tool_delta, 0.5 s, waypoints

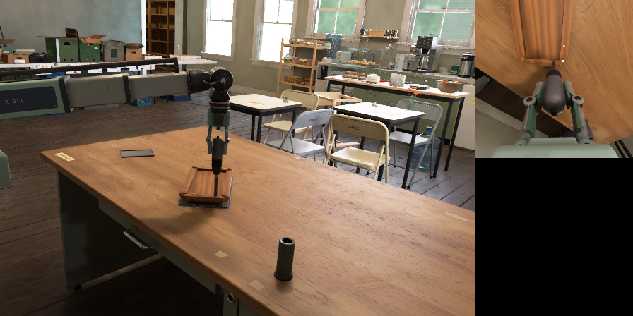R -43 374 1238, 1 100 -1, 100 -1 4, 34. Base. Camera 578, 2 31 95, 100 -6 0

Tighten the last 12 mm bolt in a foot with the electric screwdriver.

R500500504501500500490
